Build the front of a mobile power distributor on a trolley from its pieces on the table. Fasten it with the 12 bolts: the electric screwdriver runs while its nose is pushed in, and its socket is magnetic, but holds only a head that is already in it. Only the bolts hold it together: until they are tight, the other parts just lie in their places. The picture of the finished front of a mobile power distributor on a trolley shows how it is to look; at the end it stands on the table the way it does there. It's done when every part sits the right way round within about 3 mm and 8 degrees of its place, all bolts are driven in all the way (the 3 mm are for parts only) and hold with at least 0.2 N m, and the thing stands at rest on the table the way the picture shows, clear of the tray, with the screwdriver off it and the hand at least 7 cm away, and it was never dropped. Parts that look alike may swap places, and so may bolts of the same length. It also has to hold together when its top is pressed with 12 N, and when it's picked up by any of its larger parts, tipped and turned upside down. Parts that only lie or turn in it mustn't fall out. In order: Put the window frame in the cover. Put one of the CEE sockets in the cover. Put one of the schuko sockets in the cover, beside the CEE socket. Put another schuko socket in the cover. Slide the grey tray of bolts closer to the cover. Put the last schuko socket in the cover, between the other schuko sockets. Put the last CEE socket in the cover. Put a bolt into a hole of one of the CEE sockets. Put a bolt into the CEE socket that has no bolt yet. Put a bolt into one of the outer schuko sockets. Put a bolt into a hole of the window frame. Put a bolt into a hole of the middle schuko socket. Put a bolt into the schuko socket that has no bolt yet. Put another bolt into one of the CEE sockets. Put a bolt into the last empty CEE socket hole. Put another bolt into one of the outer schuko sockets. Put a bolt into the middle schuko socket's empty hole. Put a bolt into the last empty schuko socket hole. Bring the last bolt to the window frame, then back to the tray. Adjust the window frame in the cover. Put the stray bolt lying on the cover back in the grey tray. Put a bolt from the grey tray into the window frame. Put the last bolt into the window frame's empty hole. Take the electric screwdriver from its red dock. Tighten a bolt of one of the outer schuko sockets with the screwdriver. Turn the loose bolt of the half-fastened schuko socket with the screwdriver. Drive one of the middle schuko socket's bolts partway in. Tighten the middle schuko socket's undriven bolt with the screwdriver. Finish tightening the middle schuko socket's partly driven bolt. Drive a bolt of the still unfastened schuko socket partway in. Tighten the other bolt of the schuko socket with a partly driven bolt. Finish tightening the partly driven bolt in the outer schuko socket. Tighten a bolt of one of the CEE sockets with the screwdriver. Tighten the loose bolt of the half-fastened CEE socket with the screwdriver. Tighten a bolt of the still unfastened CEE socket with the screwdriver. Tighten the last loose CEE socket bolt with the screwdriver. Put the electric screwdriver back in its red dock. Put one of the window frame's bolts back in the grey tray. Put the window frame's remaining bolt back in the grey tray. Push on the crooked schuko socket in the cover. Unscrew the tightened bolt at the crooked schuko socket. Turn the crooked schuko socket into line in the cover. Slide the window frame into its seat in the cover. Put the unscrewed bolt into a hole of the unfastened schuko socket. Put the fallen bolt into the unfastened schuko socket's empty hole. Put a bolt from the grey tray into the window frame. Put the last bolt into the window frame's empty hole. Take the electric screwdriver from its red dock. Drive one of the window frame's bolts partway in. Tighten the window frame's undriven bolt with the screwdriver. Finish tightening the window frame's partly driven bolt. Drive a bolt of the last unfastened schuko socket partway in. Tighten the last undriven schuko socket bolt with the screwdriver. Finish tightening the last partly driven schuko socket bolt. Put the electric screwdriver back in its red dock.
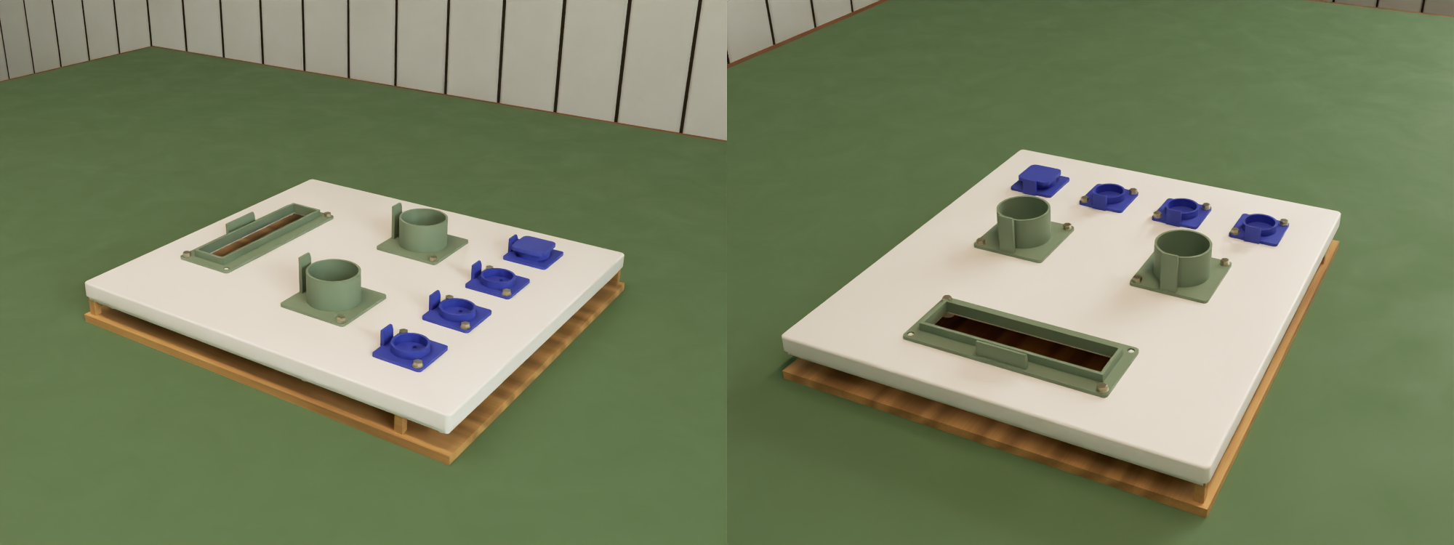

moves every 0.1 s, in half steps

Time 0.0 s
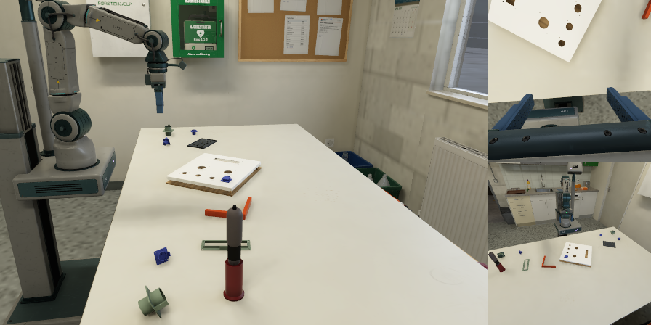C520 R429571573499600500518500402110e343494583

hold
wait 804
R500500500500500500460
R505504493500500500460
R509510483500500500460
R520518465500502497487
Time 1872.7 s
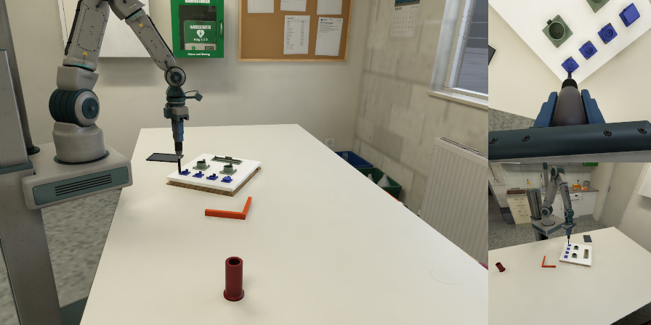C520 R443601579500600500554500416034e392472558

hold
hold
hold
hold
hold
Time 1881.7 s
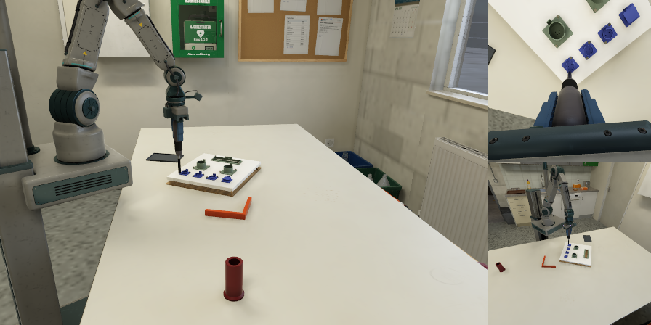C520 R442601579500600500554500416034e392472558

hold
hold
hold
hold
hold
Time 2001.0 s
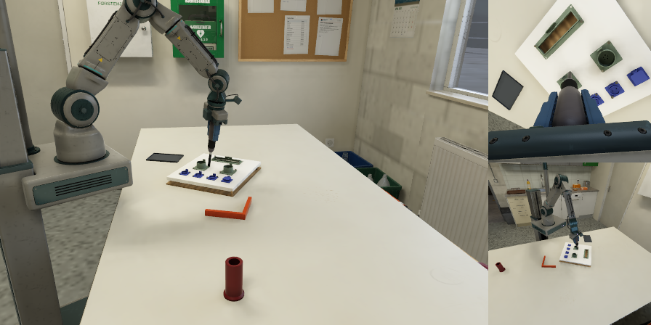C520 R474603592485596524552528420034e420486563

R514506479515500511500
R511506482512500508500
R509504486508500506500
R507500490507500505500
R503496494
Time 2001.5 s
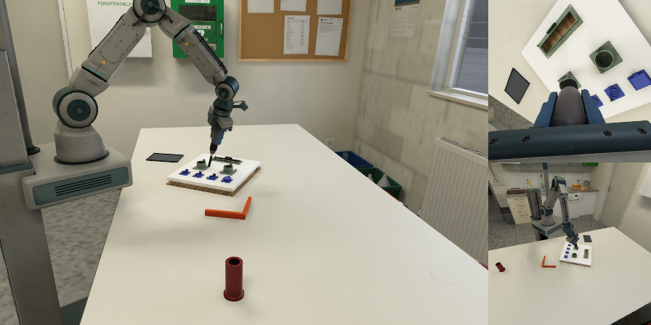C520 R477604588477591535550541424034e428488557

R499490499
R497488500
hold
hold
hold
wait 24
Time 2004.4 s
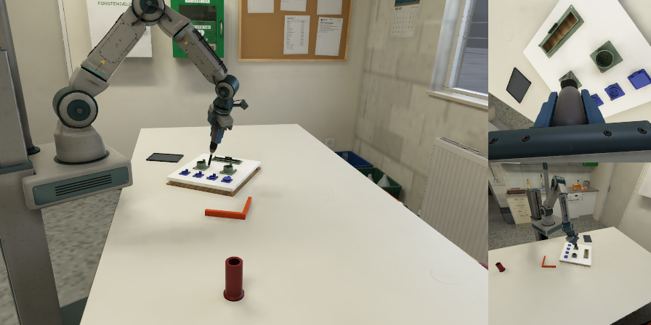C520 R477603588477591535550542424034e427487557

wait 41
R500494500
R501486499
R503478497496502498500
R506472495489506494500
R510468491478510488500
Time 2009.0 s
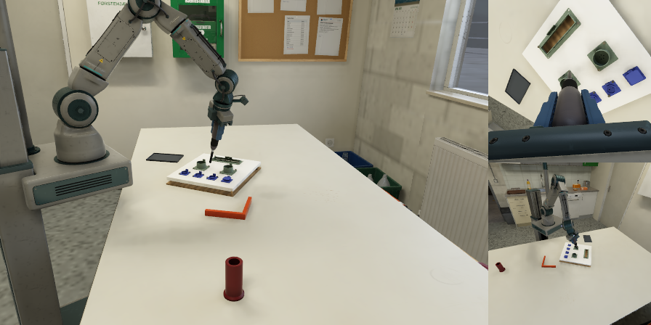C520 R478599587481593530549536420034e424486557

R516464485470512482500
R519466482464514479500
R518472484463516480500
R513480485469514485500
R510486491479508489500
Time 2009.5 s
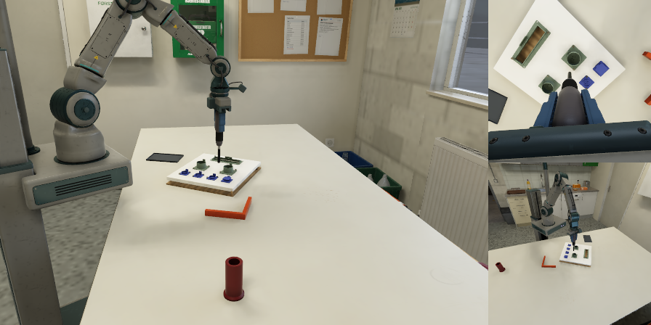C520 R481592584497600505542506409034e412482564

R505492493489504494500
R503494497494502497500
hold
hold
hold
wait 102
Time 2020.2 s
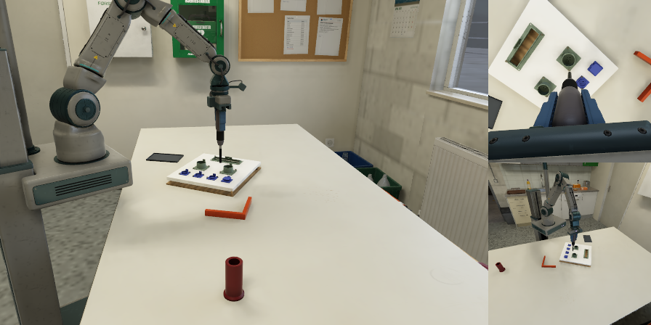C520 R482591583500600500540500409034e411482566

R499502499
R499512501
R499522501e505510514
R500530503
R498530504
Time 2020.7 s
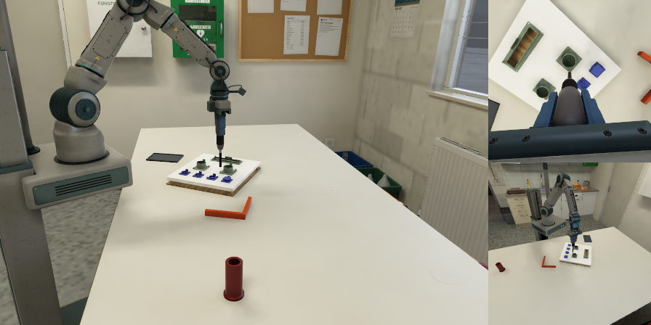C520 R482597583500600500540500409034e412484568

R497522503
R497512500
hold
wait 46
R501498499
R501500499
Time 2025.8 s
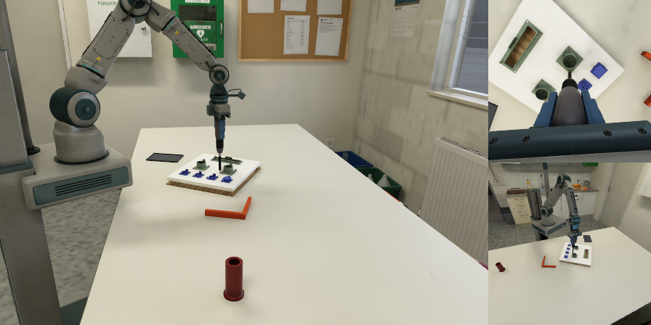C520 R482599583500600500540500409034e413485569

R501502499
R500502500
R500502500
R500502500500498500500
R500502500500482500500
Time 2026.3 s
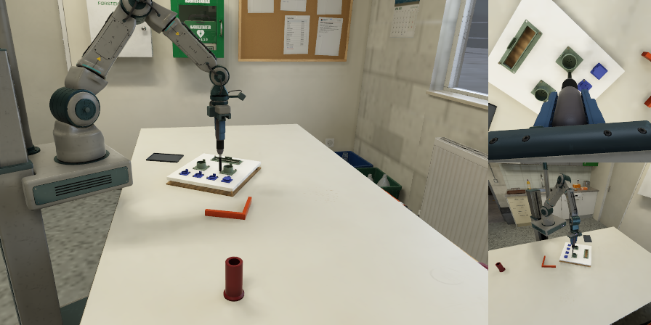C520 R482600583500600500541500409034e414486570

R500502500500460500500
R500502500500446500500
R500502500500442500500
R500502500500442500500
R500502500500442500500
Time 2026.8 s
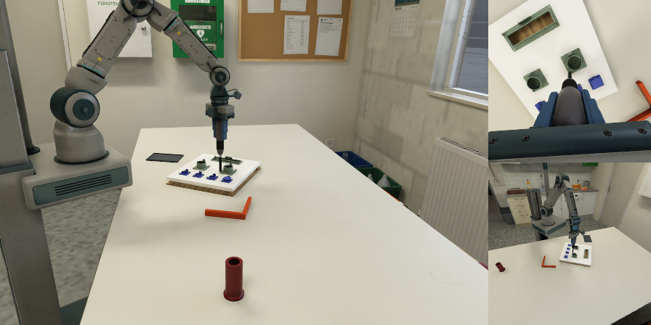C520 R482600584500600500576499435034e416485566

R499502499500442500500
R500502497500442500500
R500502497500442500500
R500502500500442500500
R501502501500442500500
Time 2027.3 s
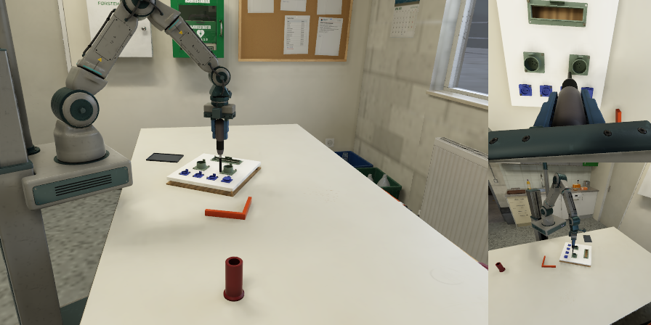C520 R481601583501600500598499482034e419484561

R500500503500444500500
R500500500501460501500
R501500499e503500500
hold
R501500499
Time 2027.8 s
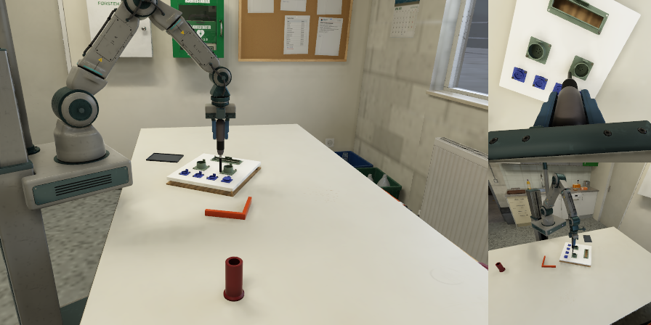C520 R481601583500600500599500510034e420483559

hold
R500500497
hold
R500500500499500499500
R500500500
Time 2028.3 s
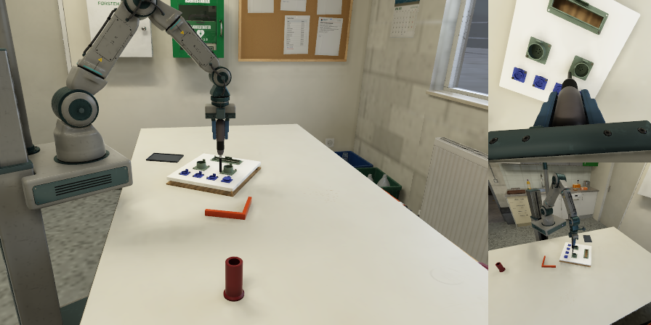C520 R481601583500600500599500510034e420483559

hold
hold
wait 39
R500504500
R500508500
hold
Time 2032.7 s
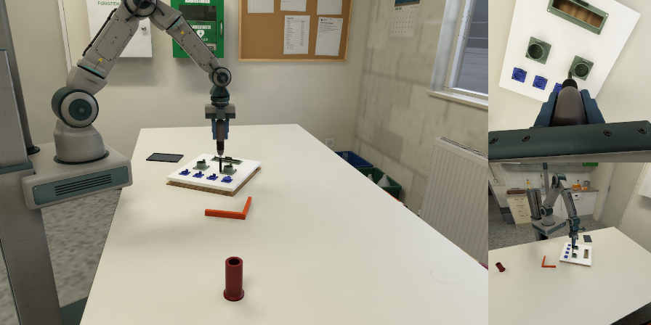C520 R481601583500600500599500510034e420484559

R500508500
hold
R501508501
hold
hold
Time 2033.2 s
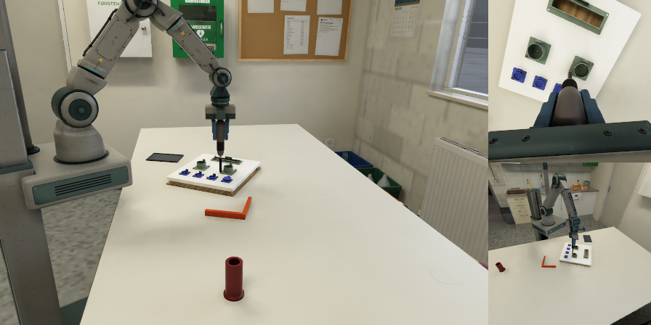C520 R481602583500600500599500510034e421484560

R500508500
hold
R500508497
hold
R500508500
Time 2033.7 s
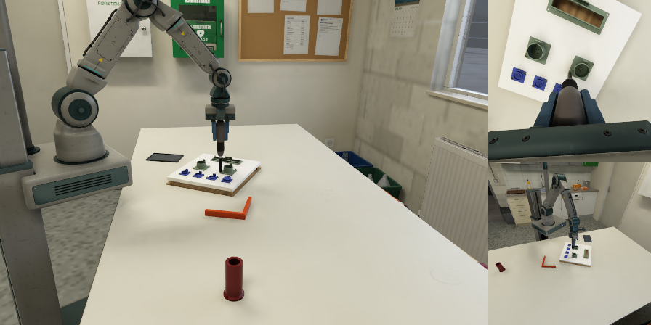C520 R481602583500600500599500510034e421484559

hold
hold
R500508500
R499510499
hold
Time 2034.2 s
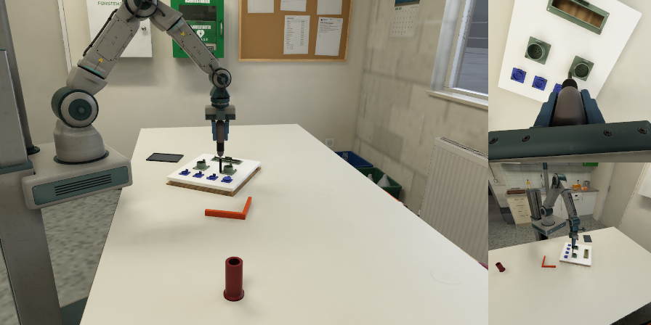C520 R481602583500600500599500510034e421484559

hold
R500508500
hold
hold
hold
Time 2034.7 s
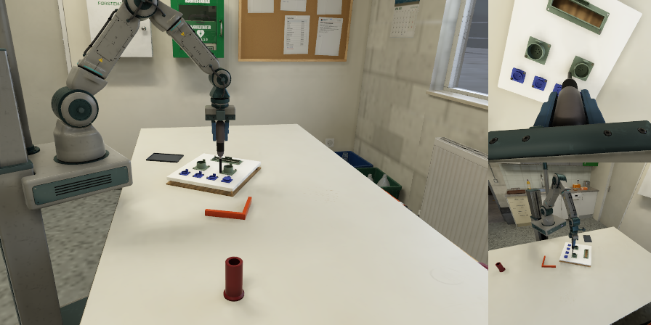C520 R481602583500600500599500510034e421484560

hold
hold
hold
hold
hold
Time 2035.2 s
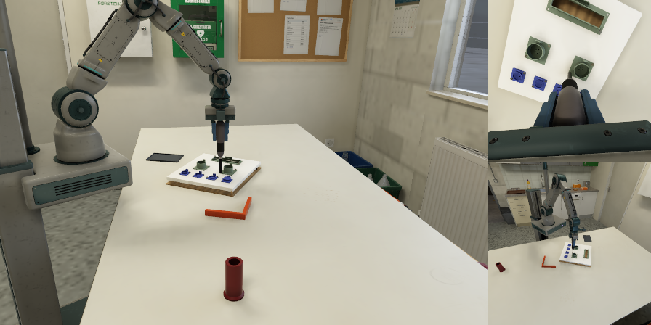C520 R481602583500600500599500510034e421484560

hold
hold
hold
hold
hold
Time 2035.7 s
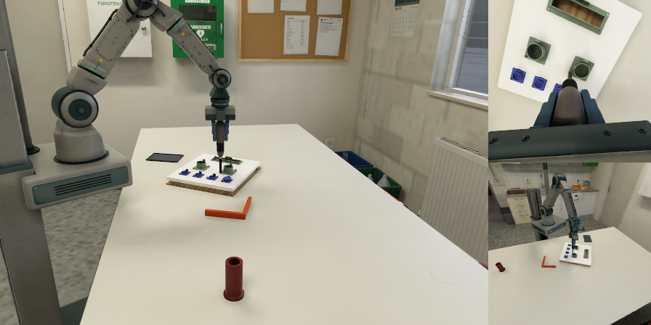C520 R481602583500600500599500510034e421484560

hold
hold
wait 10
R497502500500500497500
R492496500
R486496499502500490500
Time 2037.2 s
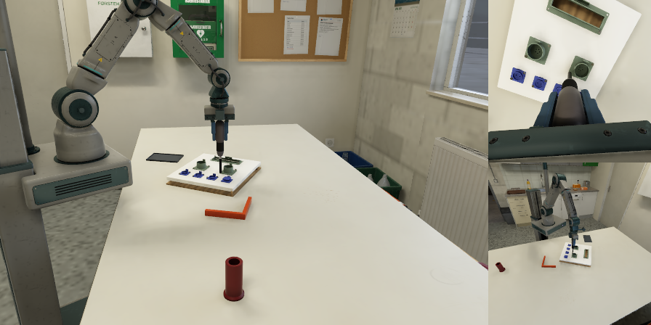C520 R481602583501600500599499510034e420483559

R480500499502500485500
R475502499502500482500
R472504499502500479500
R472504496504500478500
R472504496505500479500
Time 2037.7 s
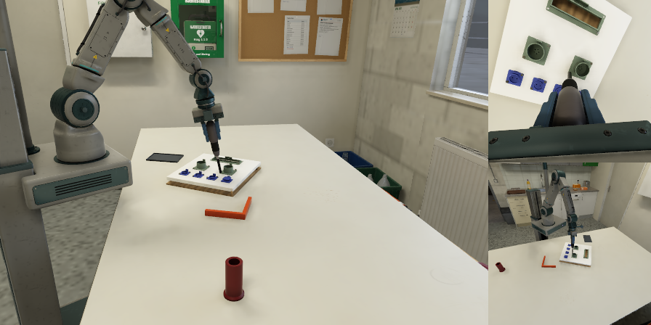C520 R474602583521598502597479510034e409478559

R473506498504500480500
R473510498502500479500
R476510498502500482500
R482508498502500485500
R489504500502500490500
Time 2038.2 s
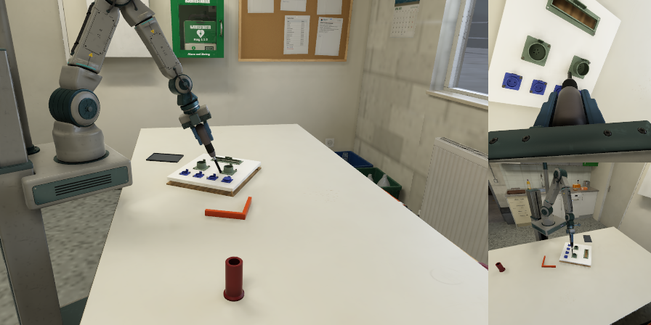C520 R468604582540592504591460509034e399477564

R492500500500500494500
R496492501500500497500
R497488500
R500490500
hold
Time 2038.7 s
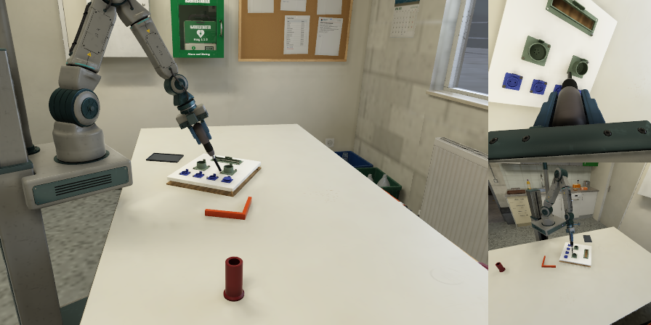C520 R467603582543590504590457509034e396476565

R500498500
hold
hold
hold
hold
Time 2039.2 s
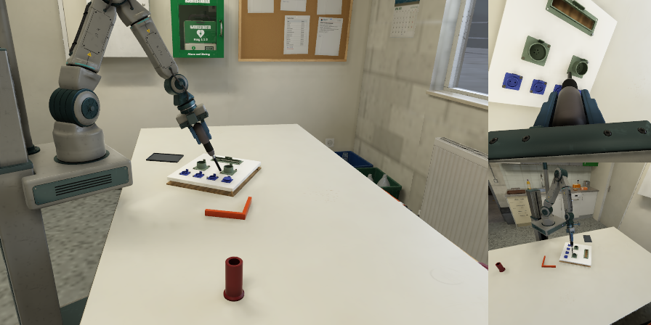C520 R467603582543590504590457509034e396476565

hold
hold
hold
hold
hold
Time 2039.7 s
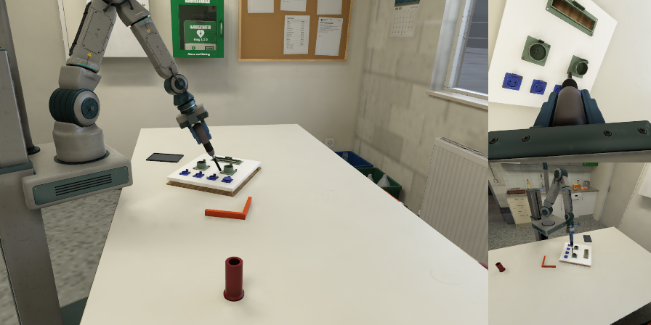C520 R467603582543590504590457509034e396476565

hold
hold
hold
hold
hold
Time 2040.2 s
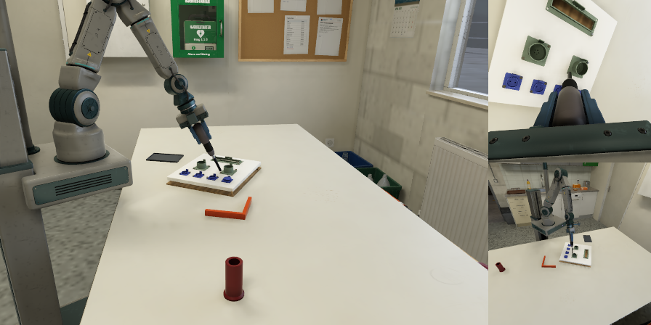C520 R467603582543590504590457509034e396476565

hold
hold
hold
hold
hold
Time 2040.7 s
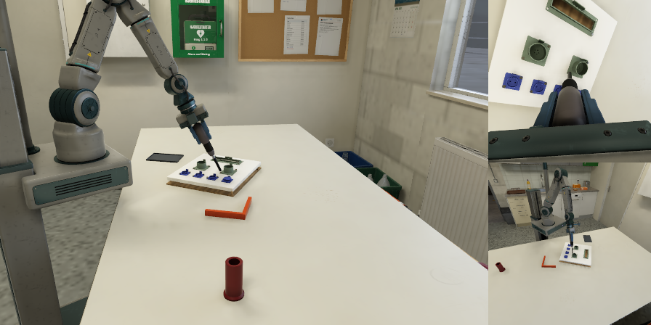C520 R467603582543590504590457509034e396476565

hold
hold
hold
hold
hold
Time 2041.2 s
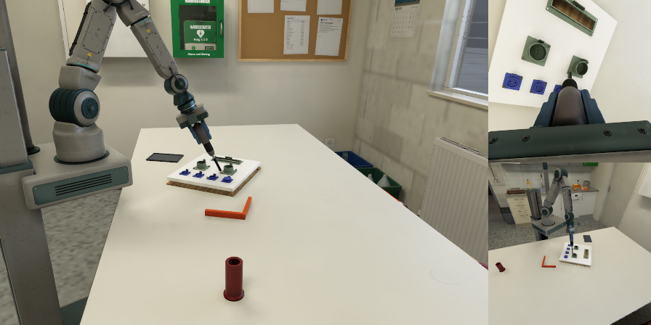C520 R467603582543590504590457509034e396476565

hold
hold
hold
hold
hold
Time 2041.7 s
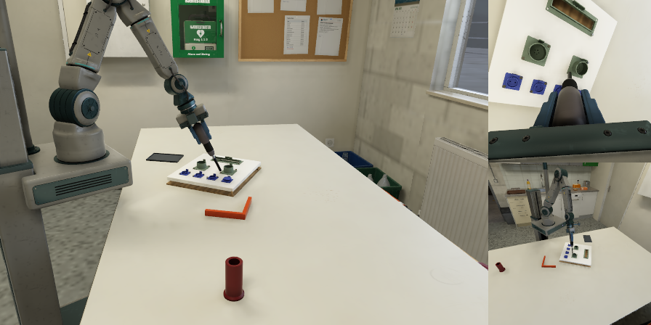C520 R467603582543590504590457509034e396476565

hold
hold
hold
hold
hold
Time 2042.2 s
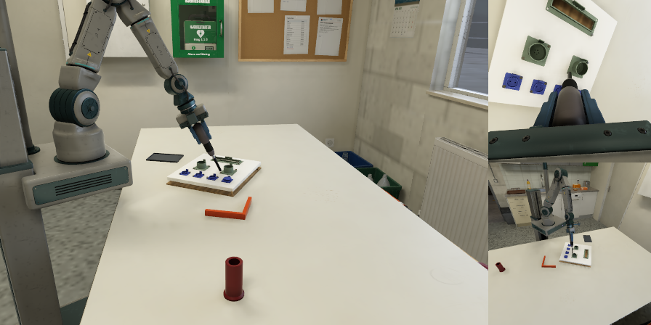C520 R467603582543590504590457509034e396476565

hold
hold
hold
hold
hold
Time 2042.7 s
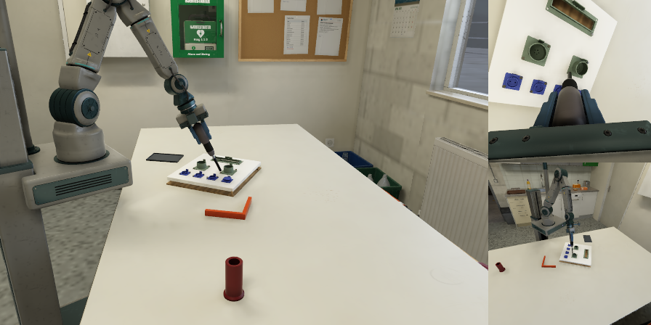C520 R467603582543590504590457509034e396476565

hold
hold
hold
hold
hold
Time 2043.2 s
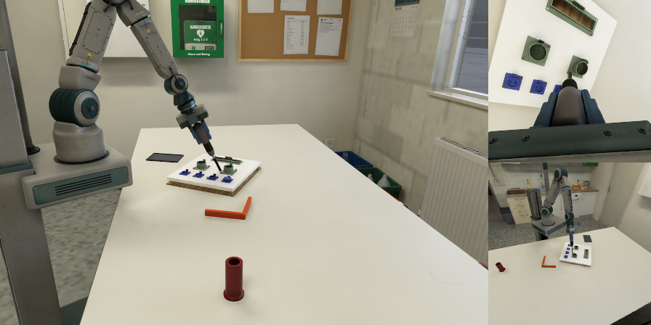C520 R467603582543590504590457509034e396476565

hold
hold
hold
hold
hold
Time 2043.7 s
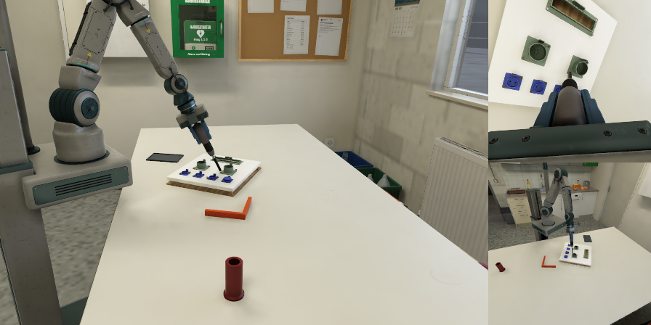C520 R467603582543590504590457509034e396476565

hold
hold
hold
hold
hold
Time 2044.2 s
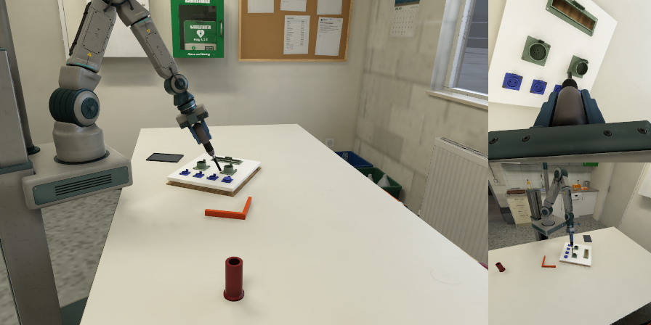C520 R467603582543590504590457509034e396476565

hold
hold
hold
hold
hold
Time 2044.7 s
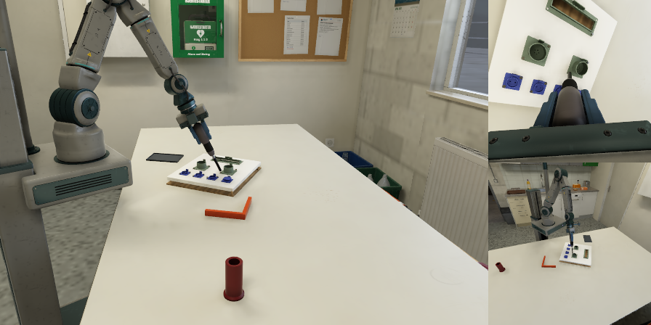C520 R467603582543590504590457509034e396476565

hold
hold
hold
hold
hold
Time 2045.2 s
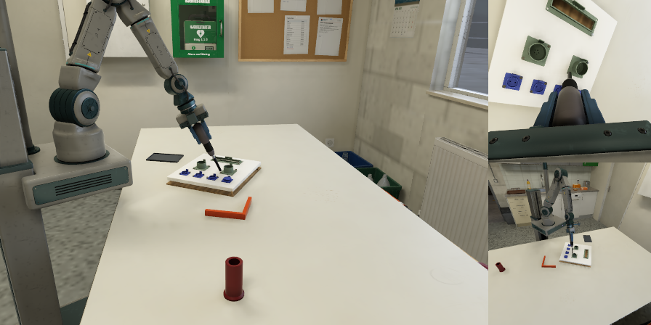C520 R467603582543590504590457509034e396476565

hold
hold
hold
hold
hold
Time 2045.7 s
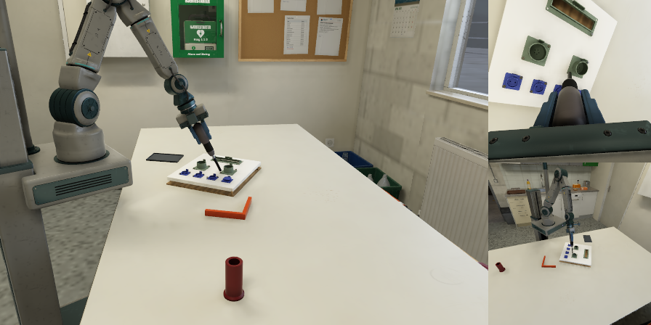C520 R467603582543590504590457509034e396476565

hold
hold
hold
hold
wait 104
R500496500
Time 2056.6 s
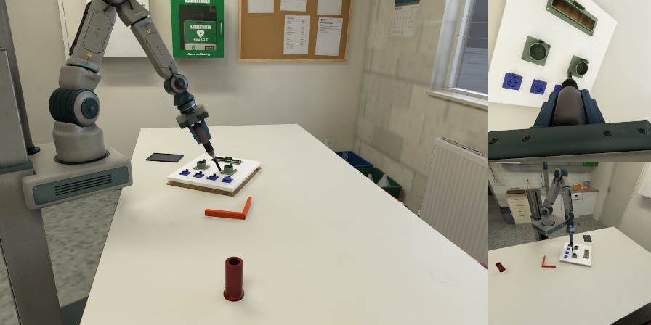C520 R467603582543590504590457509034e396476565

R500490500
R503480500501502501500
R511466500501512504500
R521456502501524507500
R531452507501538513500
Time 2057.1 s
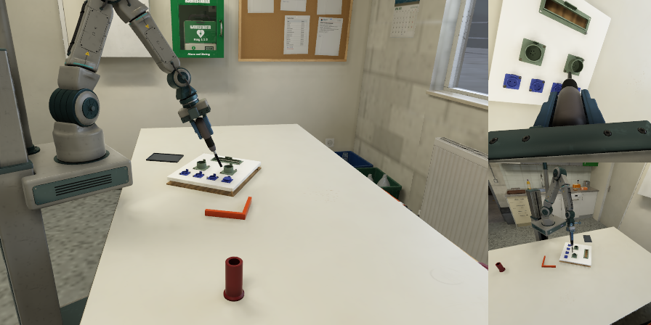C520 R469597582540592501592460501034e393475563

R539452507502550517500
R546460509504558519500
R549468512506562519500
R552476515509566519500
R555486515512566519500
